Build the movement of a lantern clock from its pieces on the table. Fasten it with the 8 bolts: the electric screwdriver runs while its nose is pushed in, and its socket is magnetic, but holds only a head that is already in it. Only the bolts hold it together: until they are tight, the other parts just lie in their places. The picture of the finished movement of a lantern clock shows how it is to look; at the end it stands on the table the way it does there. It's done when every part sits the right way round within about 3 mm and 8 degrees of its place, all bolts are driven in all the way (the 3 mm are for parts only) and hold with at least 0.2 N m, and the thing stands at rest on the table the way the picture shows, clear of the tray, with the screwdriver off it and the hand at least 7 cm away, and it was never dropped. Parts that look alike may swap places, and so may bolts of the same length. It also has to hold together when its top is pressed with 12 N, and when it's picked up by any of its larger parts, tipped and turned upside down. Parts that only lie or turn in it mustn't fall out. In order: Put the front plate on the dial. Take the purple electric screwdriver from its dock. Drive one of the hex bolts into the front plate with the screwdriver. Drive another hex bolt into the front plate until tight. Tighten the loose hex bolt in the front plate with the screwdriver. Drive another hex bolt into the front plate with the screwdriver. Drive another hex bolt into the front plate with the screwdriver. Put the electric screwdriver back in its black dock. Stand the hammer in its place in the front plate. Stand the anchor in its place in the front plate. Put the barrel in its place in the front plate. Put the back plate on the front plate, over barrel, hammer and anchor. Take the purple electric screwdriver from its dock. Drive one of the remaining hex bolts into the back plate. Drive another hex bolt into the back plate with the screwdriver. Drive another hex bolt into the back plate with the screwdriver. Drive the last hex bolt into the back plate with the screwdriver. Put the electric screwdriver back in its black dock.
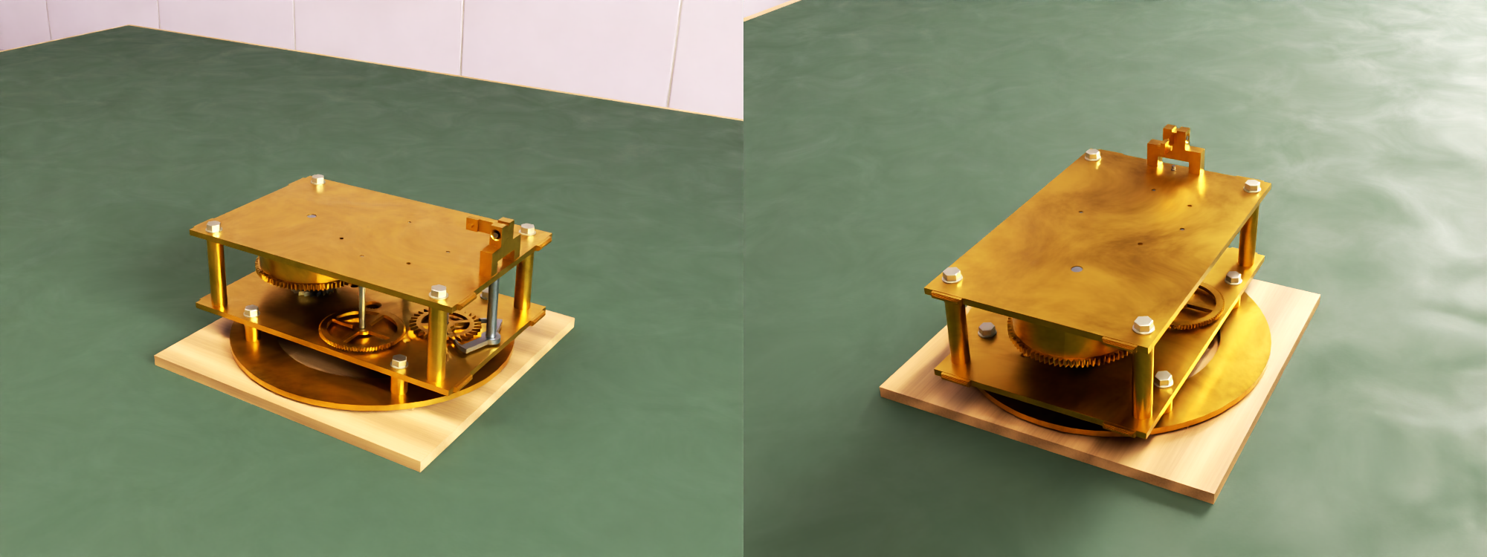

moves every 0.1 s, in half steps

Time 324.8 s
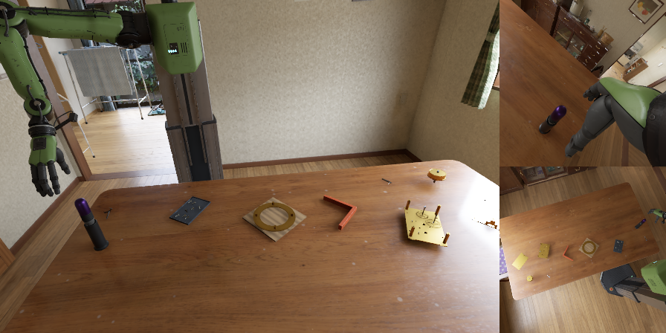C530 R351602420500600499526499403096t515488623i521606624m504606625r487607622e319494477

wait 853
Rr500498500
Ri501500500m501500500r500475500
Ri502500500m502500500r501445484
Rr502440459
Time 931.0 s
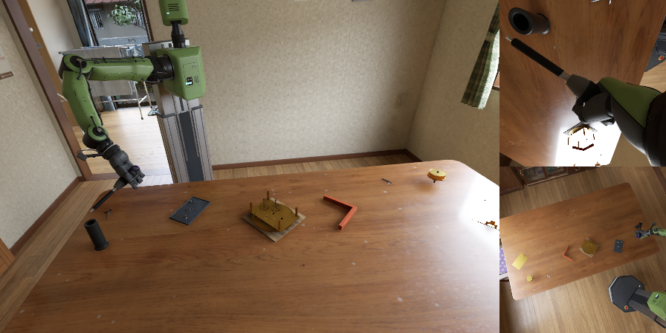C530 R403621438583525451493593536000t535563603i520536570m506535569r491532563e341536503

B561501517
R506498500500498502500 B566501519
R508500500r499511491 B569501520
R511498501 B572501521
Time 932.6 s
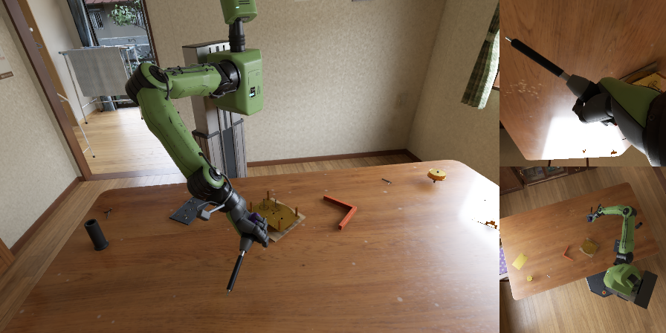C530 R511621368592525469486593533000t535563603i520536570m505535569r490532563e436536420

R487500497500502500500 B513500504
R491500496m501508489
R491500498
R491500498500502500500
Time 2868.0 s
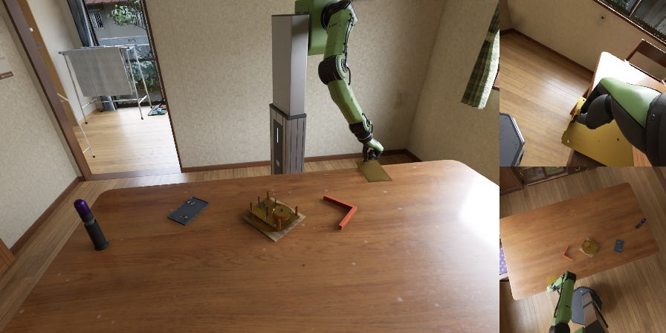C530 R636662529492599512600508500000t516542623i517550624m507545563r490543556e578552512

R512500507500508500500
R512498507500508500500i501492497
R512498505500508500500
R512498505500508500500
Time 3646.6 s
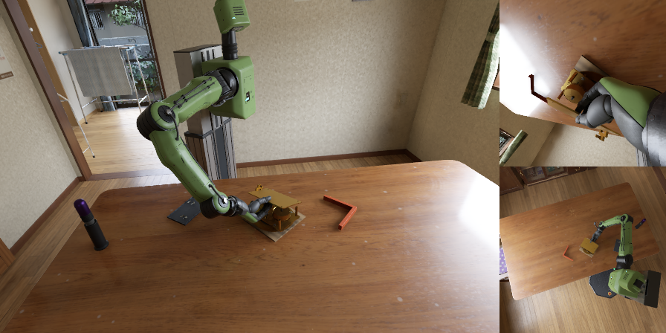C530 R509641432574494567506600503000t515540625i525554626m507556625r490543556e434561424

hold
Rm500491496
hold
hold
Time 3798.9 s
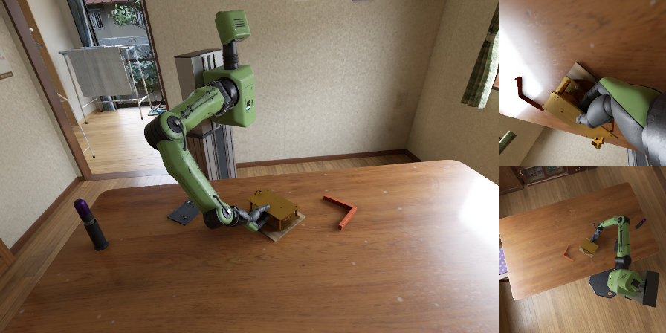C530 R508650431568496573504600502000t515541624i523554626m507554625r490543556e438569423

Rm500494497
hold
hold
hold
hold
hold
Rt501513496
hold
hold
Rt501513495
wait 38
Rt502513495
hold
hold
hold
Ri499491497
hold
hold
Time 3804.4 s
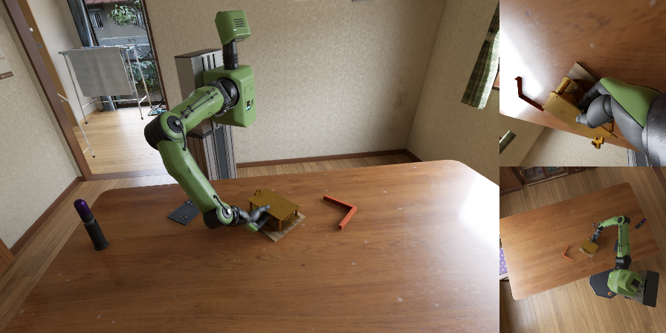C530 R508650431568496573504600502000t516541624i525554626m507554625r490543556e438569423

hold
hold
hold
hold
hold
hold
hold
Ri497491496
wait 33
Rt500513496
hold
hold
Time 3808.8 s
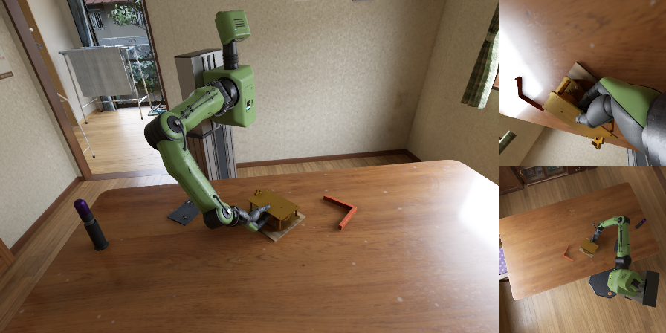C530 R508650431568496573504600502000t515541625i524554626m507554625r490543556e438569423

Rt501513495
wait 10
R500502500
R500506500
R500508500
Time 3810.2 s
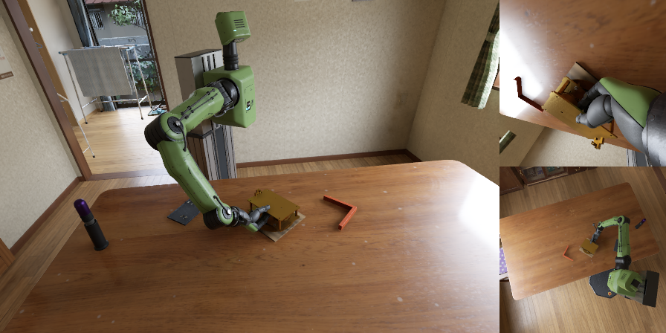C530 R508651431568496573504600502000t516541625i524554626m507554625r490543556e438569423

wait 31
Rt502513495
hold
hold
hold
hold
hold
hold
Rt501513496
hold
hold
Rm499493496
hold
hold
hold
hold
hold
hold
hold
Rt502513495
hold
hold
hold
hold
hold
hold
hold
hold
hold
hold
hold
hold
Rm499494497
hold
hold
hold
hold
hold
hold
hold
hold
hold
hold
hold
hold
hold
hold
hold
hold
hold
Rt501513495
hold
hold
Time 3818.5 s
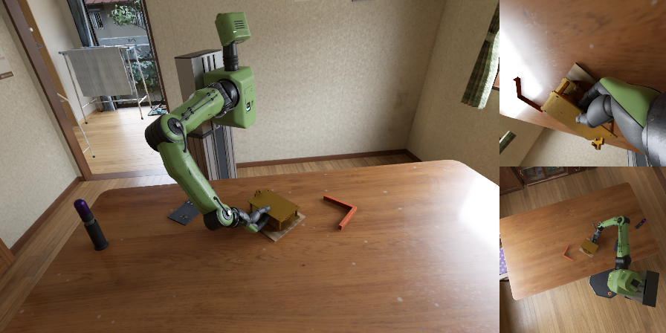C530 R508651431568496573504600502000t516541624i524554626m507554625r490543556e438570423

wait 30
Ri497490496
hold
hold
hold
hold
hold
hold
hold
hold
hold
hold
hold
hold
hold
hold
hold
hold
hold
hold
hold
hold
Rt501513495
hold
hold
hold
hold
hold
R500500500498498500500t500508497i499494498m499496498
R500500498497494503500t500502500i500499500m500499500
R500500498495490505500t500499500i500501500m500501500
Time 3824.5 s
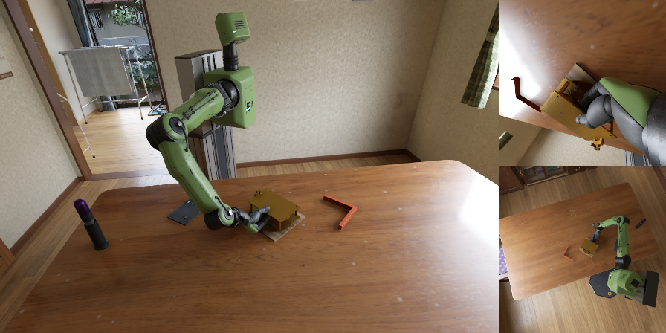C530 R508651431566498575503600500000t515540625i524555626m507555625r490543556e439569423

R500498498496486507500t500498500i500502500m500502500
R500498498496486507500t500496499i500503499m500503499
R502498500t500496500i500504500m500503500r500499503
Ri500503500r500497506
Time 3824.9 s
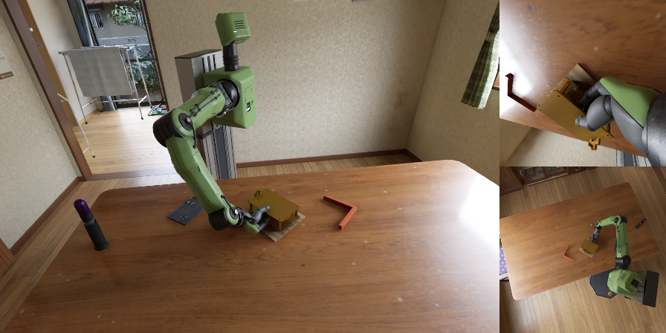C530 R508651431560502580499600498007t515536624i524558625m507558625r490543557e445566421

Rt500498500r500497506
Rr500498506
Rr500500505
hold
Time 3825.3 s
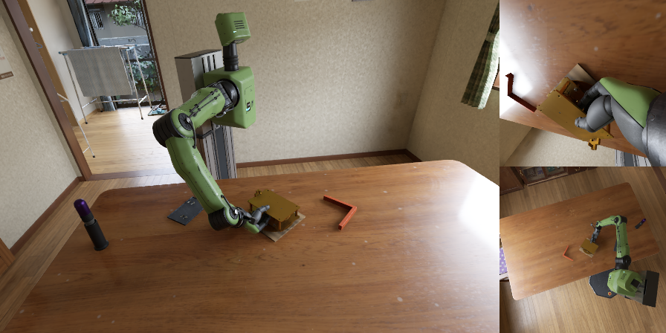C530 R508651431560502580499600498009t515535624i524559626m507558625r490540565e445566421

Rr500500502
hold
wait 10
R498500499500498500500
R495500495
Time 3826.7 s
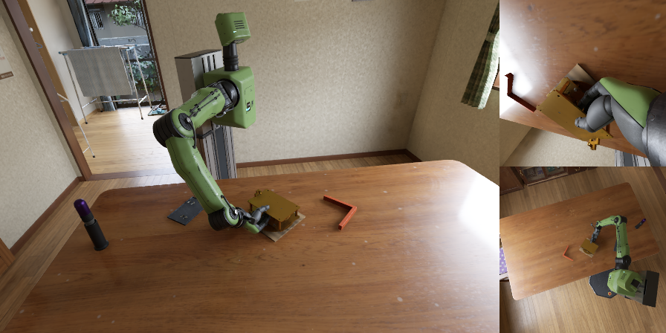C530 R508651431560502580499600498009t515535624i524559626m507558625r490540566e445566421

R492498492
R489498488
R486498487500498500500
R484498486500496500500
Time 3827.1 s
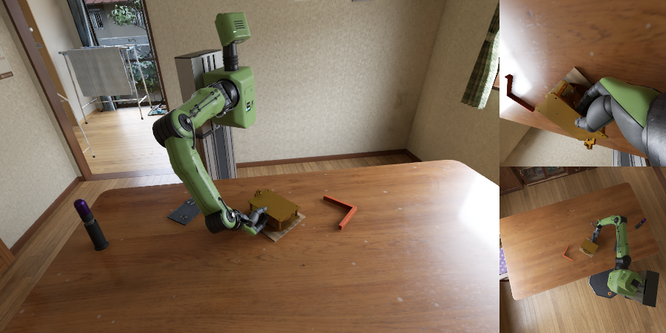C530 R505651428559502581499600498009t515535624i524559626m507558625r490540566e445567421

R481496482500496500500
R480486480502490500500
R482470478504482501500
R484460479506476500500
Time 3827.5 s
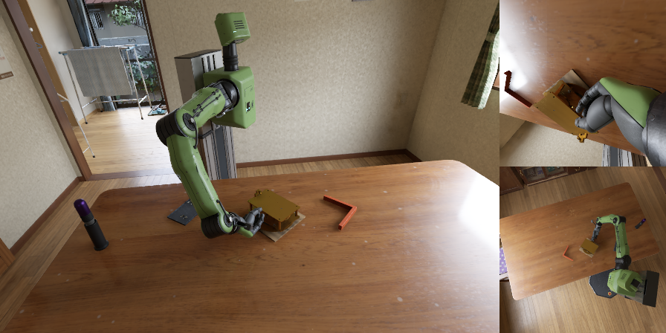C530 R501647424551500586499600501009t515535624i524559626m507558625r490540566e448566421

R485458481508476500500
R485462483508480500500
R489474488506486500500
R493486496
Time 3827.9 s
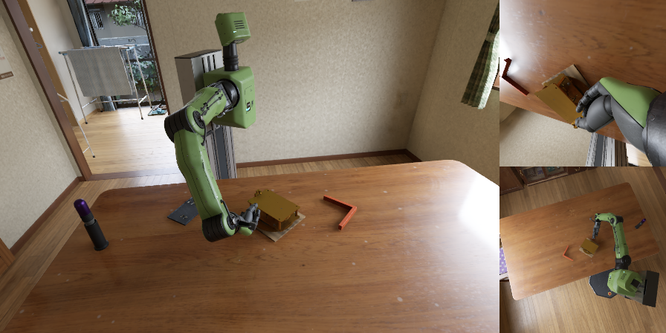C530 R498640421540496591499600505009t515535624i524559626m507558625r490540566e454564420

R498494499
hold
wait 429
R500496500
R500486500e502486500
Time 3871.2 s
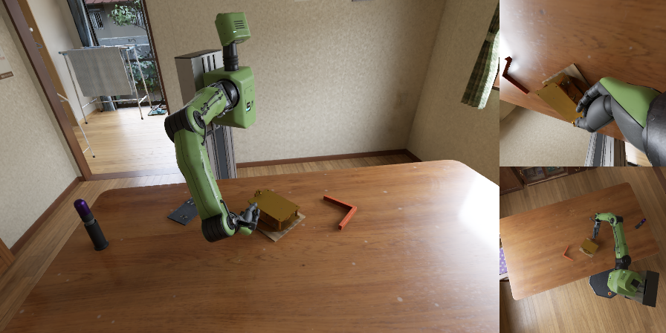C530 R497640421540495592499600506009t515535624i524559626m507558625r490540566e454564420

R500470502e502470500
R500454502e502452500
R499444502e502444500
R499440502e502438500
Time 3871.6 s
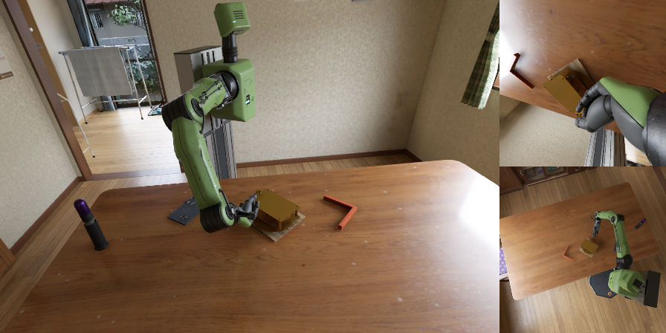C530 R498630421540495592499600506009t515535624i524559626m507558625r490540566e454556420

R499440502e502436500
R499444502498500500500e502438500
R497456503e502446500
R497474503e500460500
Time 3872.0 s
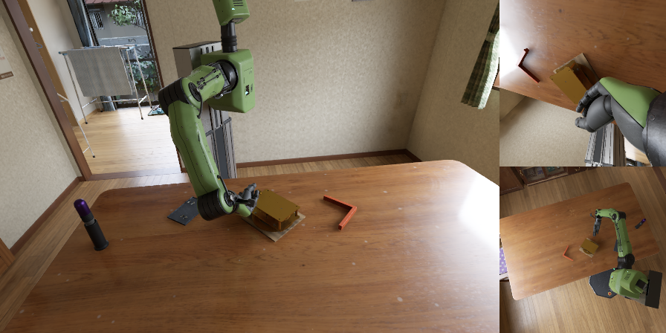C530 R498620421539495592499600506009t515535624i524559626m507558625r490540566e454546420

hold
hold
hold
hold
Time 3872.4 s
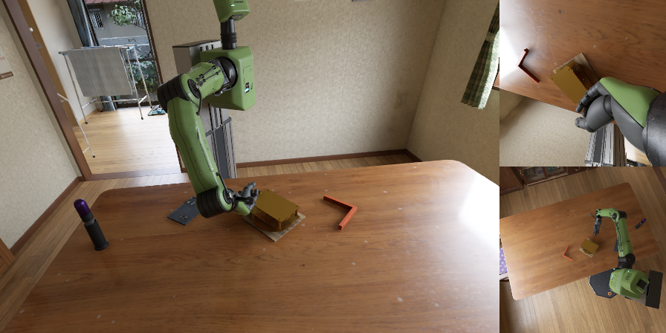C530 R497619421540496592499600505009t515535624i524559626m507558625r490540566e454544420

hold
hold
hold
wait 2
R500492502
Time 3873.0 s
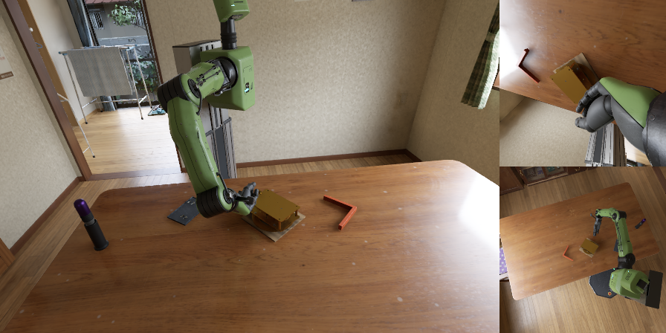C530 R497619421540496592499600505009t515535624i524559626m507558625r490540566e454544420

R500480502e500480500
R500464502e500464500
R500450500e500450500
R500440500e500440500
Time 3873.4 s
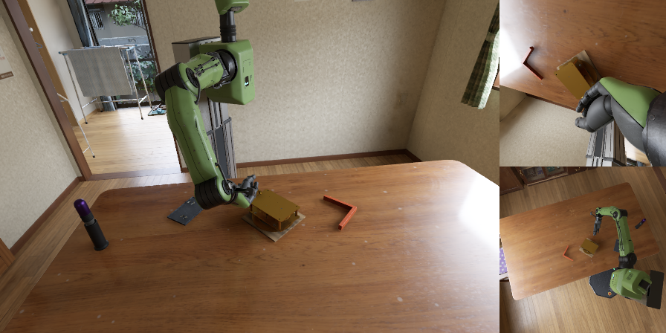C530 R498611421540495592499600506009t515535624i524559626m507558625r490540566e454537420

R500438502e500436500
R499442502e500436500
R499450502e500440500
R497462503e500450500
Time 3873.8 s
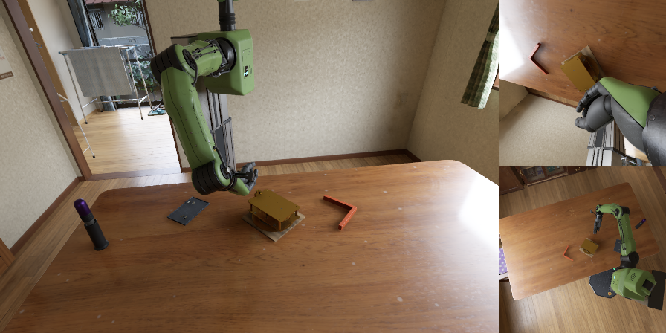C530 R498600421539494592499600506009t515535624i524559626m507558625r490540566e454527420

hold
R499494502
hold
hold
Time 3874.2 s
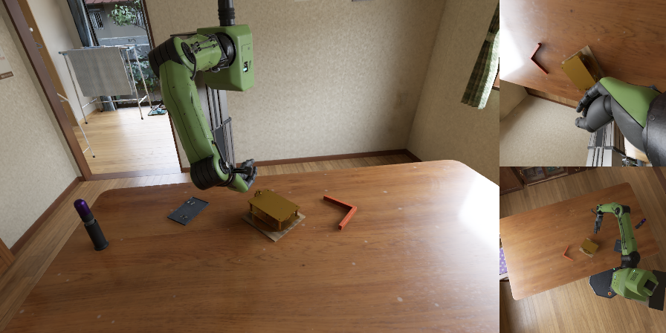C530 R497598421540495592499600505009t515535624i524559626m507558625r490540566e454523420

hold
hold
hold
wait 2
Ri500501500m500501500
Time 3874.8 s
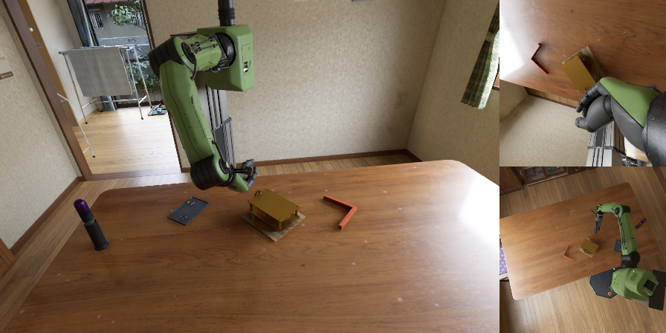C530 R497598421540495592499600505009t515535624i524559626m507558625r490540566e454523420

Rt499493501i500509502m500505501r500499502
Rt499478503i500525503m500519503r499499518
Rt500463501i500538500m499533503r498515543
Rt501461497i498534497m498534501r498547553
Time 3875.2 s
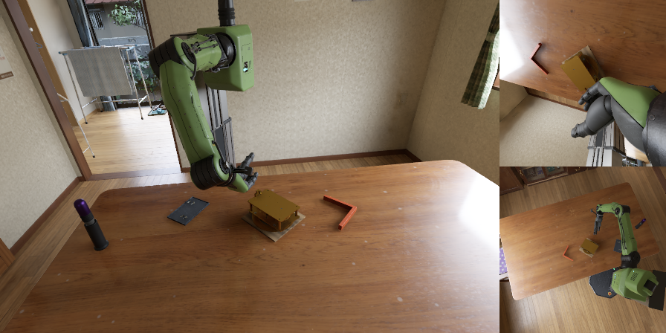C530 R497598421540495592499600505063t515508627i524589628m506583629r489543597e454523420

Rt501472496i497523496m497530498r498561537
Rm498518497r499548514
Rr500527500
Rr500512498
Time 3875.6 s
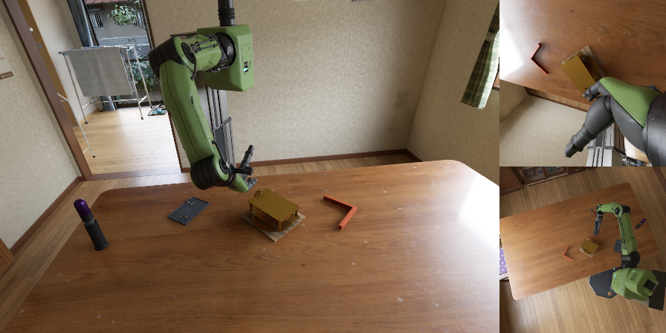C530 R497598421540495592499600505096t515488623i521605624m504606626r488602623e454523420

Rr500507499
hold
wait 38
Rt500503501i500494501m500496500r500496500
R500502498498502500500t500511501i500492501m500488500r500488500
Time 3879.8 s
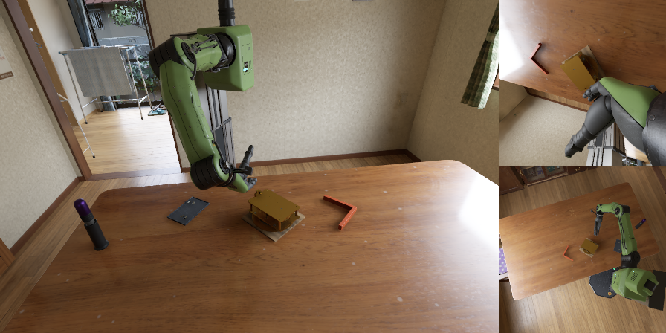C530 R497598421540495592499600505096t515489623i521602625m504604626r487605622e454523420

R499504494498504500500i500493501
R496510491497510503500t500506500i500495500m500496500r500496500
R495514487497518505500t500502501m500499500r500498500
R494520483497526505500t500514502i500491501m500496500
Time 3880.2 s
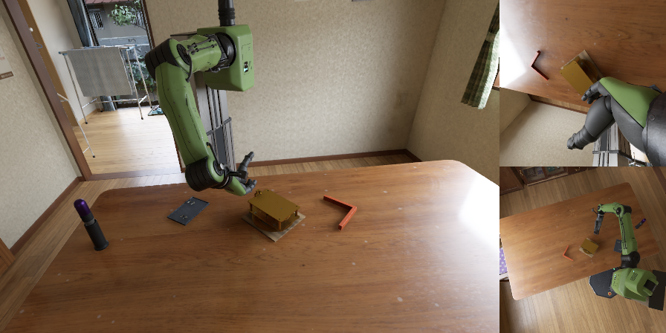C530 R497601418548498587497600504083t515498625i521595625m504596626r487596622e451524420

R492526477496532507500t500525501i500487501m500492500
R492528475498536509500t501532498i499483501m500490500
R494528475498536509500t500490498i500505499m500502500
R494528475500536506500i500511499
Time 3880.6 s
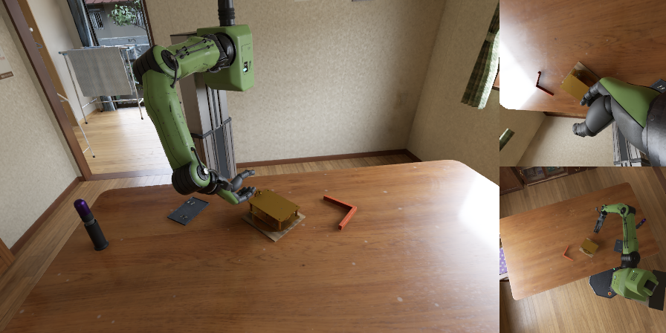C530 R496607412568502573492600504057t516516625i521586626m504590626r488595622e443527422

R492528475500538506500
R492528475501538506500
R492528475504538507500
R494530475505538505500
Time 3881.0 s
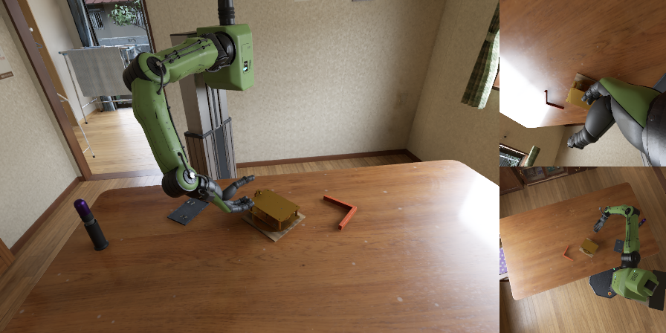C530 R495613406586505551490599508079t515500624i521594626m504594626r488595622e434531424

R495530472505538505500
R494528475505536505500
R492526477505536505500
R492528477507538504500
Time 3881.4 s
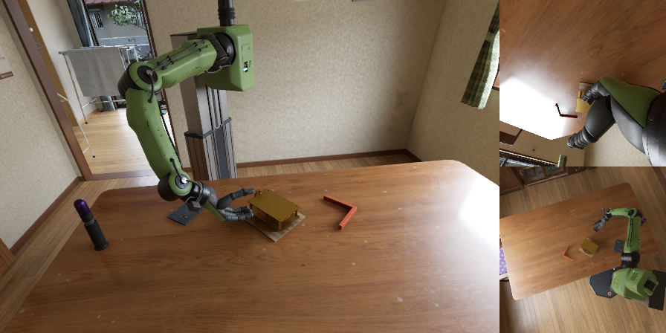C530 R494619400596506527490598515079t515500624i521594626m504594626r488595622e427536428

R494528477507538504500
R495528479507538502500
R495526479509538502500
R493526479511536501500
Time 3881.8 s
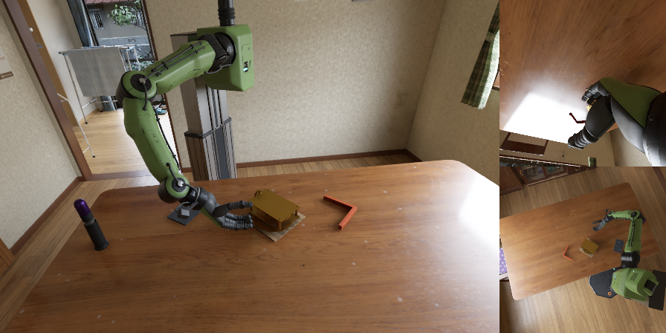C530 R493625394600506501494597524079t515500624i521594626m504594626r488595622e422542431

R490524478509536502500
R490524478508536500500
R492524477510536499500
R494524477510536499500
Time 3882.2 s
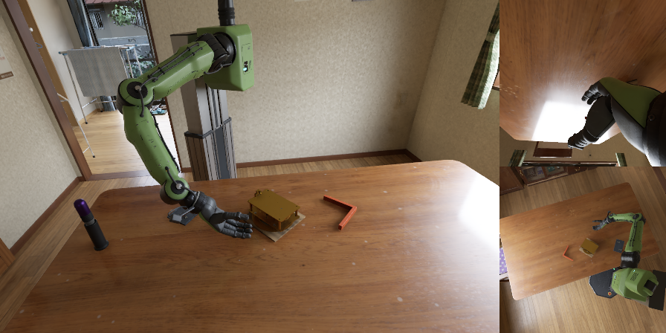C530 R490630388597507476501595532079t515500624i521594626m504594626r488595622e418548435

R494522477510538499500
R494522477510538499500
R493522479510536498500
R491522480510536498500
